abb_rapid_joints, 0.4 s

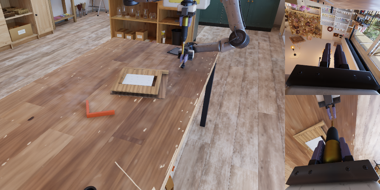R joints 82 6 -85 108 -95 97 104, 376 82 329, -2 0 -100, 3 100 0, 36. L joints 35 29 -110 111 -58 -100 -73, 354 85 105, 100 -1 -5, 1 100 0, 13. Torso joints 419. Base. Camera 1708 356 650, -80 -32 -51, -37 93 0
T_ROB_R: MoveAbsJ [82.0,5.8,-84.7,108.1,-95.4,96.9,103.7], vmax, fine, tool0;
T_ROB_R: g_MoveTo 35.6;
T_ROB_L: MoveAbsJ [35.2,28.6,-109.5,110.7,-58.3,-99.9,-73.4], vmax, fine, tool0;
T_ROB_L: g_MoveTo 13.3;
Set_torso [418.6];
Set_base [0.0,0.0,0.0];

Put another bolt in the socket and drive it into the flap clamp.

T_ROB_R: MoveAbsJ [82.4,14.8,-83.1,109.7,-94.5,97.3,103.2], vmax, fine, tool0;
T_ROB_R: g_MoveTo 0.3;
T_ROB_L: MoveAbsJ [31.6,29.4,-107.6,112.0,-61.6,-99.6,-75.4], vmax, fine, tool0;
T_ROB_L: g_MoveTo 13.8;
